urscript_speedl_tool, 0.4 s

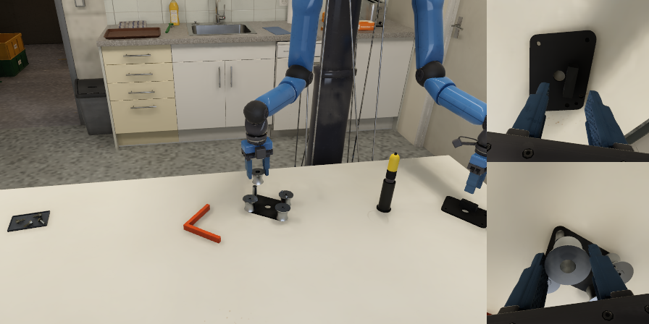R 53 699 1167, 5 100 1, 96 -5 29, 49. L 763 709 1101, -3 100 -1, 76 3 65, 45. Base. Camera 802, 0 49 87, 100 -1 0

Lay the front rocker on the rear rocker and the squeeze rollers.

speedl(in_tool([0.002, -0.019, 0.001, 0.08, 0.01, 0.01]), a=5) # right
rq_move(148) # right
speedl(in_tool([-0.010, 0.005, 0.002, -0.05, -0.02, -0.01]), a=5) # left
rq_move(134) # left
set_base([0.000, 0.000, 0.000])
